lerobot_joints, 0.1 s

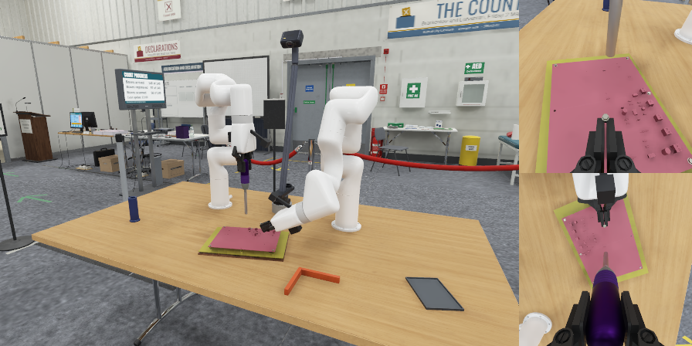R joints 29 1 16 101 1 77 -41, 400 17 318, -1 2 -100, 100 -7 -1, 31. L joints -3 9 10 147 82 60 -147, 400 108 92, -1 -88 -48, -100 -3 7, 2. Camera 1371 569 547, -87 -44 -23, -45 89 -1
{"right_j1.pos": 28.8, "right_j2.pos": 0.7, "right_j3.pos": 16.3, "right_j4.pos": 101.4, "right_j5.pos": 1.0, "right_j6.pos": 77.3, "right_j7.pos": -40.9, "right_grip.pos": 35, "left_j1.pos": -2.9, "left_j2.pos": 9.0, "left_j3.pos": 10.1, "left_j4.pos": 146.9, "left_j5.pos": 81.8, "left_j6.pos": 60.1, "left_j7.pos": -147.4, "left_grip.pos": 2}

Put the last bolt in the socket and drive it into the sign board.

{"right_j1.pos": 28.8, "right_j2.pos": 0.7, "right_j3.pos": 16.3, "right_j4.pos": 101.3, "right_j5.pos": 1.0, "right_j6.pos": 77.5, "right_j7.pos": -40.9, "right_grip.pos": 0, "left_j1.pos": -0.1, "left_j2.pos": 12.1, "left_j3.pos": 13.3, "left_j4.pos": 145.7, "left_j5.pos": 89.7, "left_j6.pos": 58.8, "left_j7.pos": -153.9, "left_grip.pos": 0}
